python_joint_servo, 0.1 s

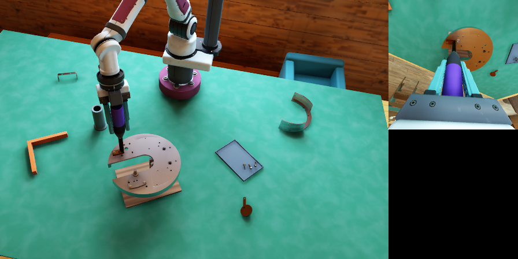R joints 17 23 91 -5 65 -71, 451 -92 233, 24 13 -96, -50 87 -1, 34. Camera 1067 175 1042, -63 -6 -77, -18 98 7
arm.servo_j([0.300, 0.402, 1.592, -0.081, 1.137, -1.246])
arm.gripper.move(0.034)

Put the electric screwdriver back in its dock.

arm.servo_j([0.303, 0.388, 1.574, -0.090, 1.172, -1.256])
arm.gripper.move(0.000)
